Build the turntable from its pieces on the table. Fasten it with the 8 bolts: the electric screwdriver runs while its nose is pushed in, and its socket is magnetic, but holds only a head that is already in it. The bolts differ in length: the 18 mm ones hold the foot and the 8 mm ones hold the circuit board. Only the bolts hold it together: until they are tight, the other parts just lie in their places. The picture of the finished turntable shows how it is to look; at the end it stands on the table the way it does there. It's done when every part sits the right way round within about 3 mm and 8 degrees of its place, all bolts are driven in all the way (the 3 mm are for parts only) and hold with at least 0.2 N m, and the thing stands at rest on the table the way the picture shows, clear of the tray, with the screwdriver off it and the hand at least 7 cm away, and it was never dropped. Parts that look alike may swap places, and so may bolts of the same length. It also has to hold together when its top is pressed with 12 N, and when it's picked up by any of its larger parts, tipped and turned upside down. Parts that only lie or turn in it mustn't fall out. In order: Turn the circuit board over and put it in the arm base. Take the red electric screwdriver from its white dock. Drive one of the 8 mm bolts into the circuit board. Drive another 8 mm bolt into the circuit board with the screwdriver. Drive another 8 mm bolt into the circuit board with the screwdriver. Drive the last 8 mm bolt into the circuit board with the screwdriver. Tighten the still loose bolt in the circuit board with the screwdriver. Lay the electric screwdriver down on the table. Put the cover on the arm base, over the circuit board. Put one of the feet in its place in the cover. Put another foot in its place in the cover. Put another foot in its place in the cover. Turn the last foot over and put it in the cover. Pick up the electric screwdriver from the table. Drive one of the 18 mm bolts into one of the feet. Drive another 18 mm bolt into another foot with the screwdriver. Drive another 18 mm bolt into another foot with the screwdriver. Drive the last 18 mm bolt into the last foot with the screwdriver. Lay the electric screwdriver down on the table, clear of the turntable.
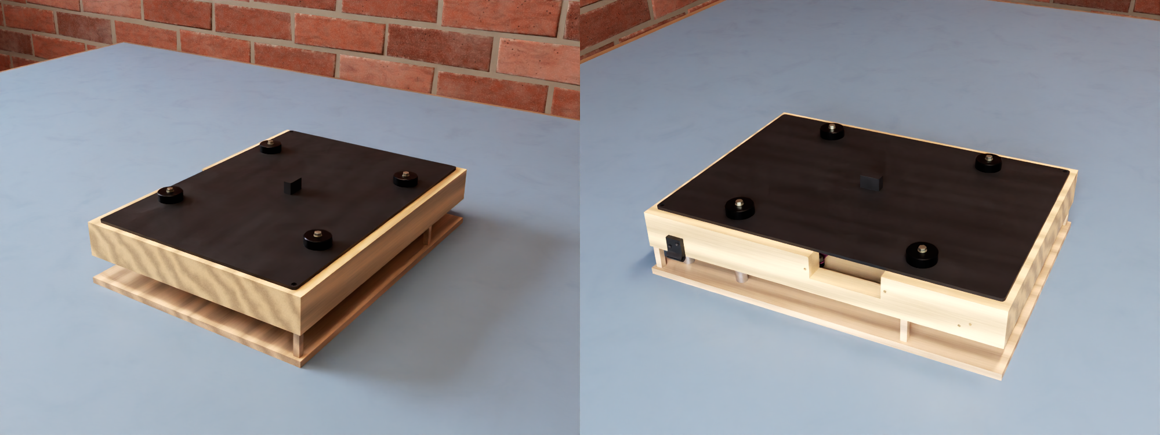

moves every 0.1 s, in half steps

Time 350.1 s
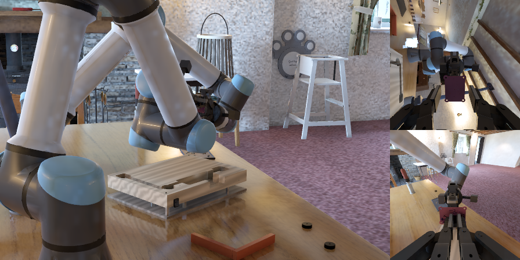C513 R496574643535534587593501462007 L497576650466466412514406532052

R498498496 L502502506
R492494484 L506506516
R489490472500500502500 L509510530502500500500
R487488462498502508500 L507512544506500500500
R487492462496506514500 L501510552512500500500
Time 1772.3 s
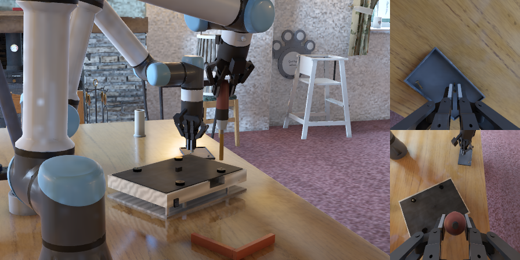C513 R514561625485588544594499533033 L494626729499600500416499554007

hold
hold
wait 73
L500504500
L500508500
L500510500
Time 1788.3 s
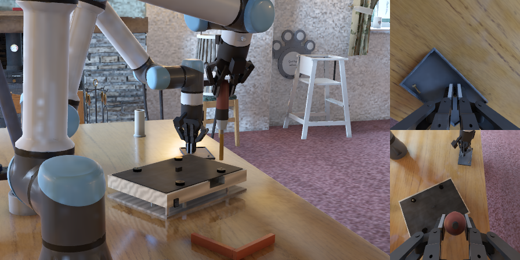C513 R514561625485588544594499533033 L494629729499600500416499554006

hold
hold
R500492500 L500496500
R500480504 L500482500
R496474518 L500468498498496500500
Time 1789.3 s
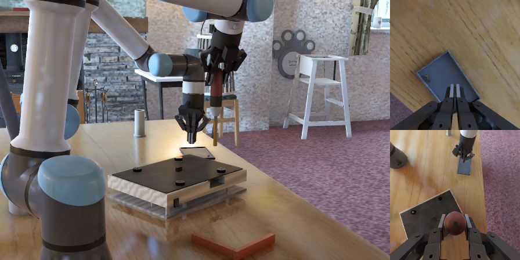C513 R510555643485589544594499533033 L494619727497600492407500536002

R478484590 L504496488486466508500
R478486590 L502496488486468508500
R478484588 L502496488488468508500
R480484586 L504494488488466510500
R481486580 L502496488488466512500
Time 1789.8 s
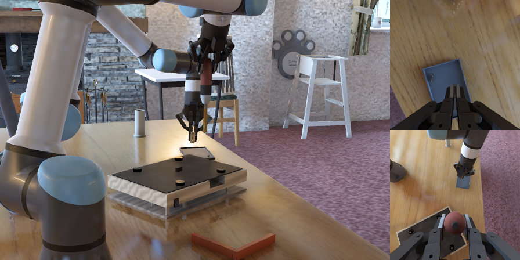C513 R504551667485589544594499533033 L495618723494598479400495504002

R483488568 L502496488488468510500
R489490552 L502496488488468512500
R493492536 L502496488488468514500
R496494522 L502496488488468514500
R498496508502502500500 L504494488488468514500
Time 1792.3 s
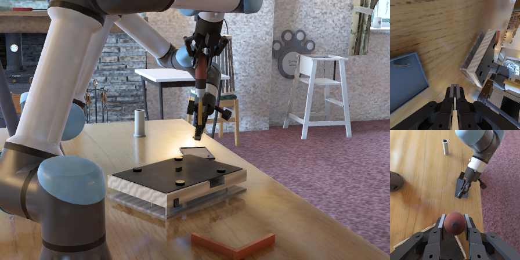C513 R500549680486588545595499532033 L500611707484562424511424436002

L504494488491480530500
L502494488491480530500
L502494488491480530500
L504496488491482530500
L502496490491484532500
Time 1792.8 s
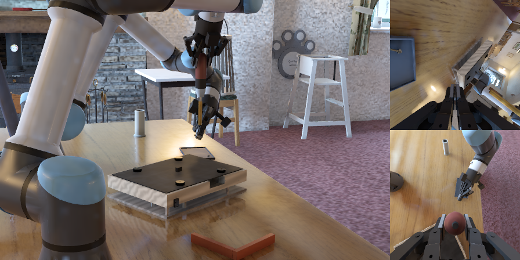C513 R500549680486588545595499532033 L501610703483552416544428446002

L502494490491484532500
L504494488491484532500
L504494488491484532500
L502496488491486534500
L502494490493486534500
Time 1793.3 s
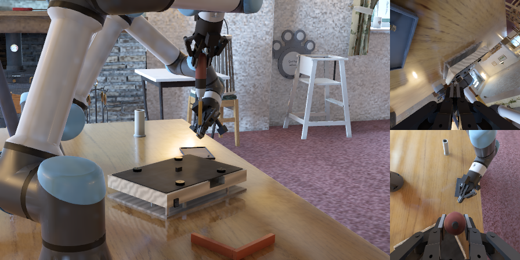C513 R500549680486588545595499532033 L501608701482541410569440459002

L502494488493488534500
L504494488493488532500
L504496488491488534500
L504494490491490534500
L502496490491492534500
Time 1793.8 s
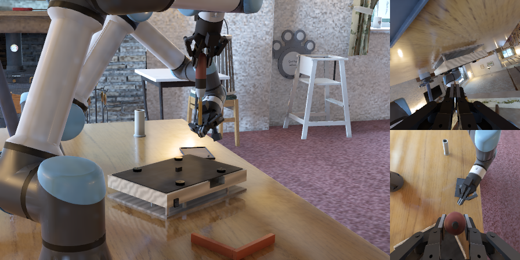C513 R500549680486588545595499532033 L503606697481527406590467472002

L502494490493492534500
L502496484493492536500
L500498476493494534500
L497500464493494528500
L493504454496496520500
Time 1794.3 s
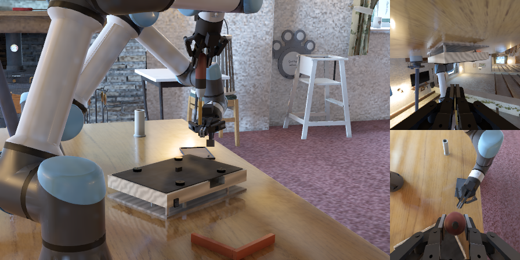C513 R500549680486588545595499532033 L503605691480515403598495479002

L491506454498498512500
L493504464
L496502478500500502500
L498500492
hold
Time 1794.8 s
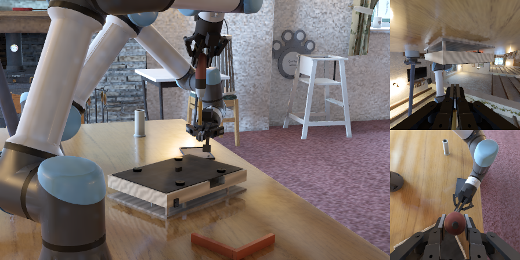C513 R500549680486588545595499532033 L501606683480512403598501480002

L500500500
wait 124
R500500500
R500506500
R500512498
R500518498
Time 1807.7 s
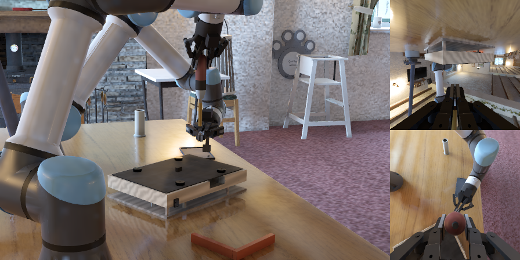C513 R500551680486588545595499532033 L501606683480512403598501480002

R502522498
R502520498
R502514498
R502506500 L500498500
R504504502
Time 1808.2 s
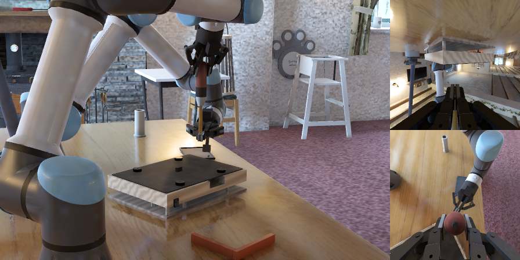C513 R501555680486588545595499532033 L501606683480512403598501480002

R500502502
R494502502 L500500500
R492500498
R496500494
R502500494
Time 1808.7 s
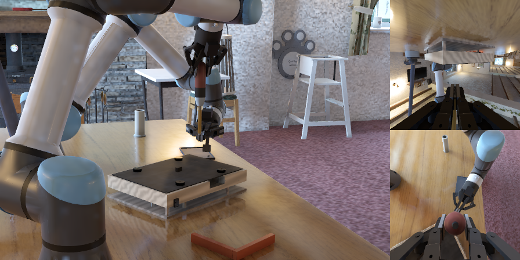C513 R500556680486588545595499532033 L501606683480513403598501480002

R506500496
R506500500
R504500504
R498500506
R496500504
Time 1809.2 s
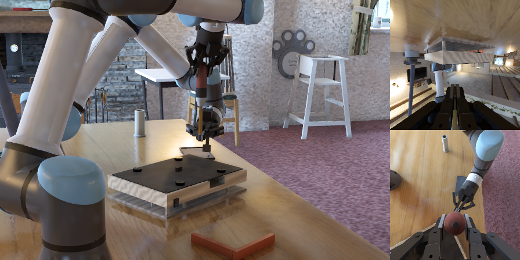C513 R501556680485588544595500532033 L501606683480513403598501480002

R494500500
R496500496
R500500496
R504500498
R504502500
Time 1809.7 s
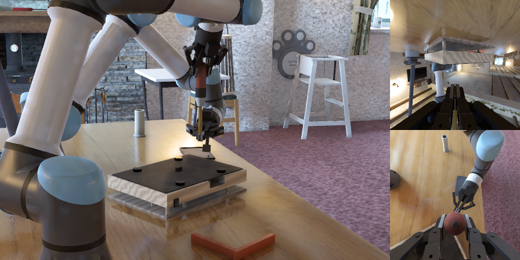C513 R501556679486588545595499532033 L501606683480513403598501480002

R502502502
R500500504
R498500504
R498500500
hold
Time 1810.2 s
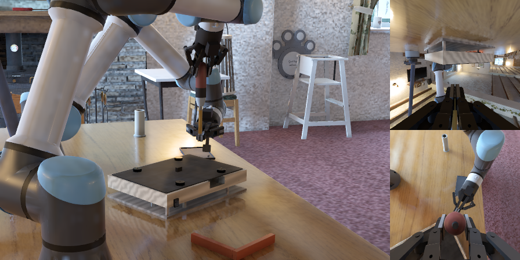C513 R501556680486588544595499532033 L501606683480513403598501480002

hold
hold
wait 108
R500500500500506500500
R500500500500522500500
R500498500500534500500
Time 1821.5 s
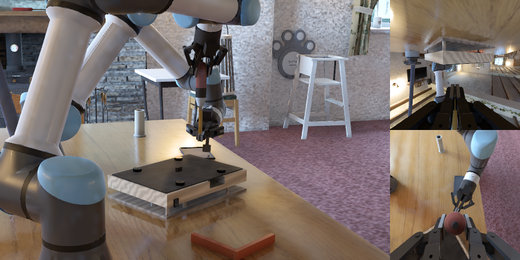C513 R501556680490588546598499522033 L501606683480513403598501480002

R498500498500538500500
R498500500500538500500
R498500500500538500500
R498498500500538500500
R498498500500538500500
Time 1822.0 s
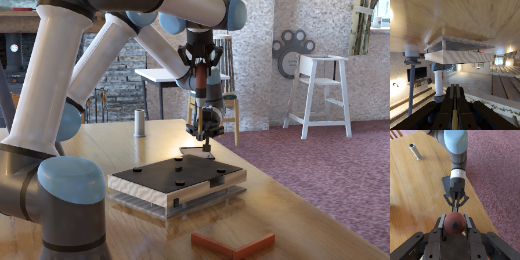C513 R501556680508588547599499485033 L501606683480512403598501480002

R498496500500538500500
R498498500500538500500
R498498500500538500500
R498498500500538500500
R498498500500536500500
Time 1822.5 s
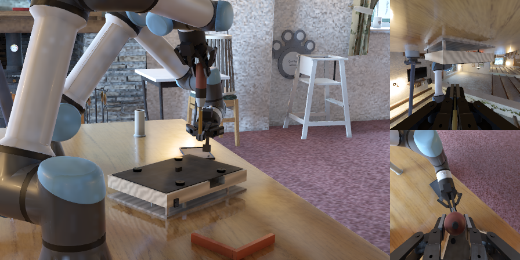C513 R500556680524588541587499451033 L501606683480512403598501480002

R498496500500536500500
R500496500500538502500
R498496500500538500500
R498498500500538500500
R498498502500538500500
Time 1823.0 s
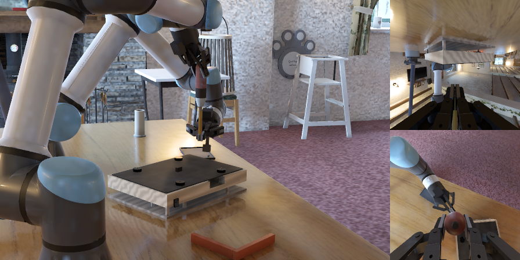C513 R500556680537588530564499423033 L501606683480512403598501480002

R498498502500530500500
R498498500502514500500
R500500500
hold
hold
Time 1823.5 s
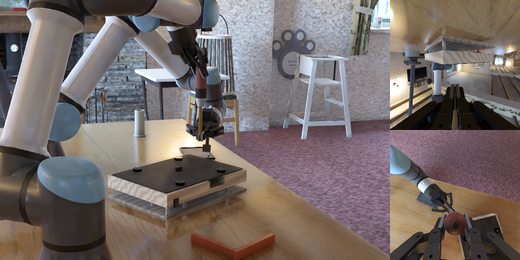C513 R500556680539588526556499417033 L501606683480512403598501480002

hold
hold
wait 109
L500500500500500500514
L500500500500500500505
hold
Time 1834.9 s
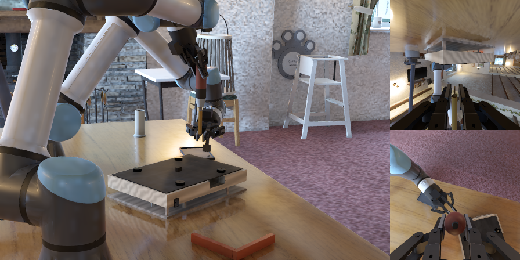C513 R500556680539588527556500417033 L501606683480513403598501480015

hold
hold
hold
hold
hold
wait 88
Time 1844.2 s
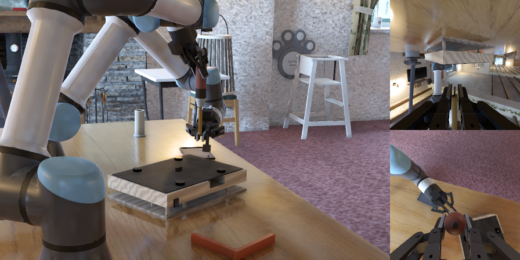C513 R500556680539588527556500417033 L501606683480512403598501480011

hold
hold
hold
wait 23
R500490500 L502500506
R498476500 L504498518
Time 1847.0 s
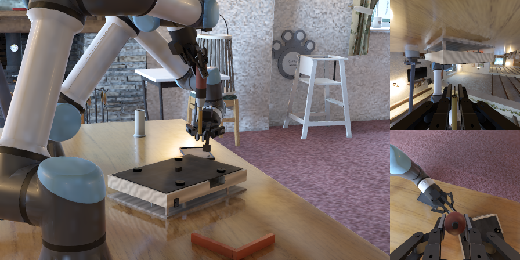C513 R500556680539588527556500417033 L501606683480512403598501480011

R496470488 L507496532504500498500
R495474470 L511498542510500498500
R491484448 L509500540516500496500
R485496426 L507502532522500494500
R484502412 L506504524528500495500
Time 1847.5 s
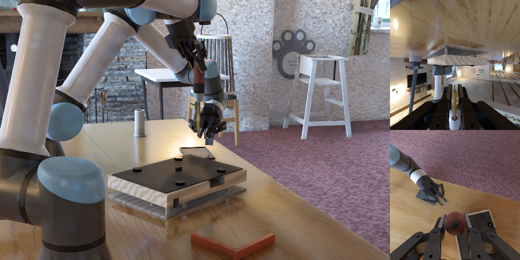C513 R498551669539588527556500417033 L503606693481524405598501480011

R484504406 L506508520532500493500
R484504402 L506508520534500493500
R484502402 L506506522536500493500
R484502404 L506508522538500491500
R484502404 L506506520538500491500
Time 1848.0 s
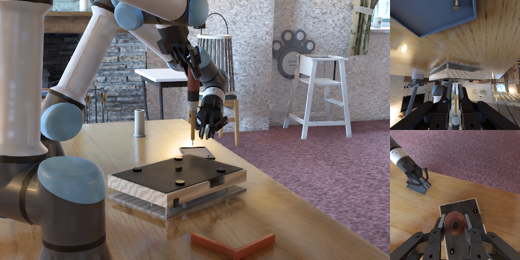C513 R494552642539588528556501417033 L505609699483554417598500480011

R484502404 L504506520536500493500
R484502402 L506508522536500493500
R482502402 L506508522538500491500
R482504402 L506506522538500491500
R482504404 L506506524538500491500
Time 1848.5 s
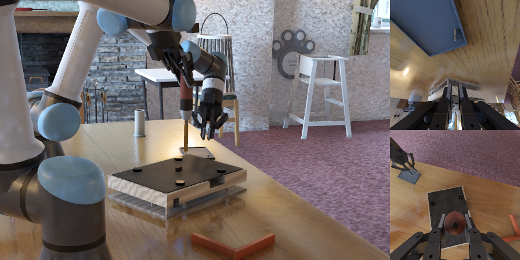C513 R489554615539588528557501418033 L506611705488579440598500480011

R484504406 L506508522536500493500
R487508420 L506508522536500493500
R491518440496500502500 L504508522538502493500
R495524462 L506506522538502491500
R498524484 L506506524536500491500
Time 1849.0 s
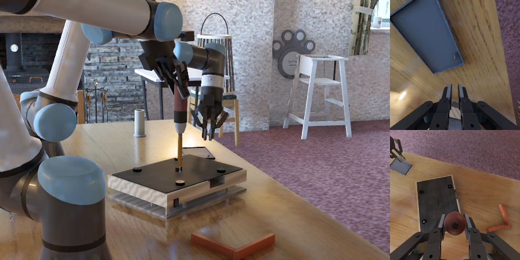C513 R486558596539588526557500418033 L508613712493595470598500479011

R500516496 L504514522536500493500
L506522520536500493500
L506534518530500495500
L504548514520500496500
L500550506512502496500
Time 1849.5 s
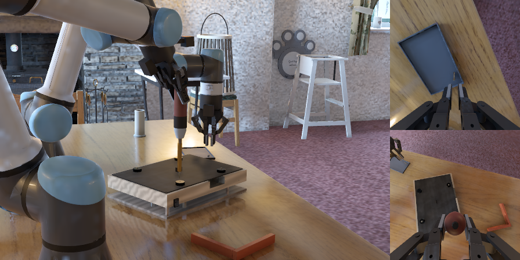C513 R486561596539588526556499417033 L509620718499600497598501480011

L498538500506502498500
L500520498
L500510500
hold
L498500500
